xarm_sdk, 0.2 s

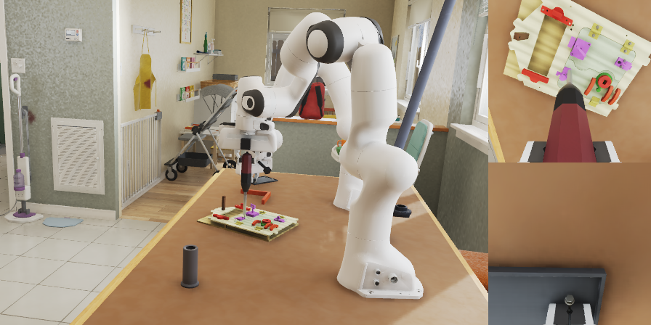R 504 -593 15, 1 0 -100, 66 75 0, 2. L 450 5 240, 0 -2 -100, -100 0 0, 34. Camera 208 1623 590, 15 -96 -22, -99 -16 4
right.set_servo_cartesian([504.2, -593.0, 15.1, 179.8, 0.4, 138.5])
right.set_gripper_position(18)
left.set_servo_cartesian([450.4, 5.4, 240.2, -179.8, -0.9, -90.1])
left.set_gripper_position(363)

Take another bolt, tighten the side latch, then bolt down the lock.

right.set_servo_cartesian([504.0, -592.4, 21.7, 179.7, 0.4, 138.5])
right.set_gripper_position(0)
left.set_servo_cartesian([450.5, 5.4, 240.2, -180.0, -0.8, -90.1])
left.set_gripper_position(0)
